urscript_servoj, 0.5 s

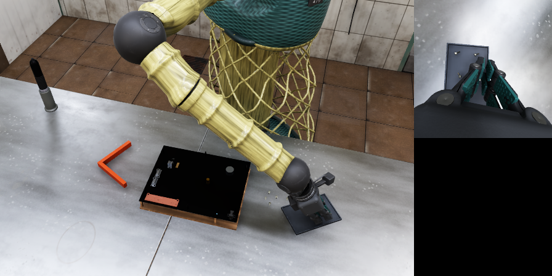R joints 102 60 44 103 -65 -30 -46, 712 -319 798, 19 47 -87, 93 -38 0, 7. Torso joints 698. Base. Camera 1094 -893 1762, -60 33 -73, 48 88 0
servoj([1.7802, 1.0404, 0.7747, 1.8019, -1.1427, -0.5155, -0.8098])
rq_move(240)
set_torso([0.698])
set_base([0.000, 0.000, 0.0000])

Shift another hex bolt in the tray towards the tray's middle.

servoj([1.7835, 1.0489, 0.8024, 1.7962, -1.1019, -0.5802, -0.9068])
rq_move(237)
set_base([0.000, 0.000, -0.0001])
